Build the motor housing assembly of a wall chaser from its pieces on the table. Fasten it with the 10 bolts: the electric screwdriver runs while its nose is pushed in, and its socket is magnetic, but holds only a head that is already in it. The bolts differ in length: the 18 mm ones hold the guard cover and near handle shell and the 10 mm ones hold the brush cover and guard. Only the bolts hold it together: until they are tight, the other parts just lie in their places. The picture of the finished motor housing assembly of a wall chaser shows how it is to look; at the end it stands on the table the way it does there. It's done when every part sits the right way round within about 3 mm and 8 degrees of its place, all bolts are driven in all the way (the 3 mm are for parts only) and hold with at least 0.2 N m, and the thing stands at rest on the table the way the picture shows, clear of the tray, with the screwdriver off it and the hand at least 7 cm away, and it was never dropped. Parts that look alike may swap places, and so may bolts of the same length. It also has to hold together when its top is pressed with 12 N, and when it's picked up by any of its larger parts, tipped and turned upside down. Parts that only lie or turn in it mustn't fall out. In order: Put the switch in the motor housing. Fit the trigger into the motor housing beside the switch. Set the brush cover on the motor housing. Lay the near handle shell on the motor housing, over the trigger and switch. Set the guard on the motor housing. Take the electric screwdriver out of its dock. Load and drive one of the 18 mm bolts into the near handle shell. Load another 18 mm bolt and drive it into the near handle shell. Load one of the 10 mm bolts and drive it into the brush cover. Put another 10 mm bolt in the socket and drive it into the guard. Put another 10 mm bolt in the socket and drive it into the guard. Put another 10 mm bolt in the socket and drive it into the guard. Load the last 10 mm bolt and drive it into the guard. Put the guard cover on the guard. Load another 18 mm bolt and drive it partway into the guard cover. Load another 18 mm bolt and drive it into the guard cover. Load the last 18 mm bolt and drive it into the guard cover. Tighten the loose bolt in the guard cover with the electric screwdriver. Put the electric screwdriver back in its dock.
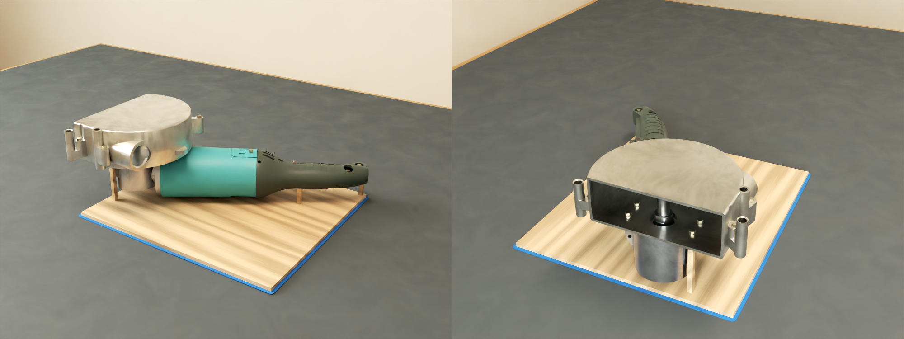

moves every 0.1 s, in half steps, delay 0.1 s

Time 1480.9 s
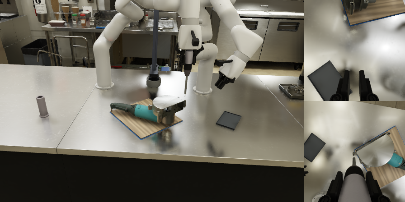C529 R543587500502598480401500488038e474546593 L592620517455589491465491593015e576530614

R498512499 L527462499510496465500
R502506501 L529460498511494463500
L529462500511494463500
L527462499507494466500
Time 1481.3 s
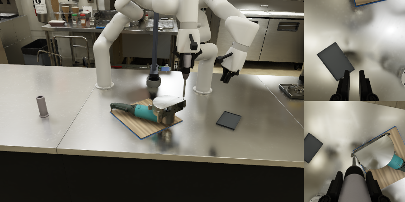C529 R543590500502598480401500488038e474545593 L598612517479598496459495591015e571532617

L522468499506496472500
L518476500506496478500
L511484501503498484500
L506490501502500492500
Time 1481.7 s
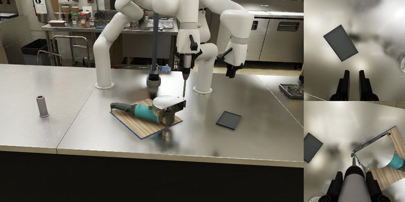C529 R543590500502598480401500488038e474545593 L602606517498600499455500589015e568533618

L502498501502500496500
hold
hold
L500500500
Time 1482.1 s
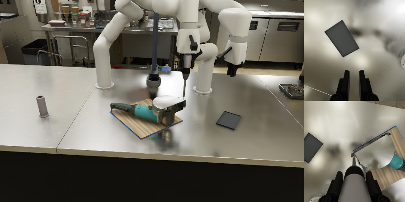C529 R543590500502598480401500488038e474545593 L603605517501600500455500589015e568533618

hold
hold
hold
hold
hold
